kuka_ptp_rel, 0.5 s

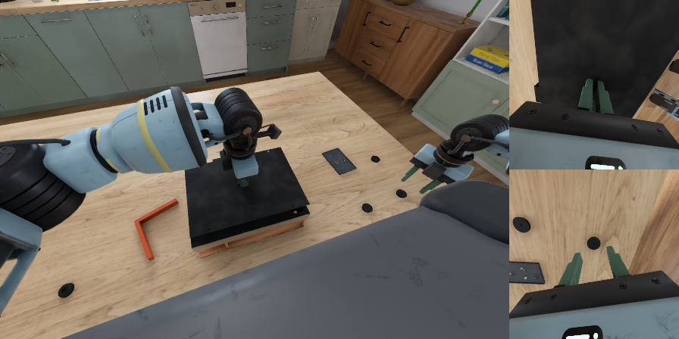R joints 103 100 -99 104 -93 68 -106, 317 -597 70, 0 -1 -100, -94 -35 0, 46. L joints 108 0 -88 86 -97 92 -7, 447 -81 148, 1 0 -100, -100 4 -1, 7. Torso joints 418. Base. Head -18 53. Camera 179 -23 557, 57 -19 -80, -32 -95 0

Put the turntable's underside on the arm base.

L: PTP_REL {A1 -0.63, A2 0.07, A3 -0.51, A4 -0.27, A5 -0.60, A6 -0.61, A7 -0.28}
L: GRIP(0.3)
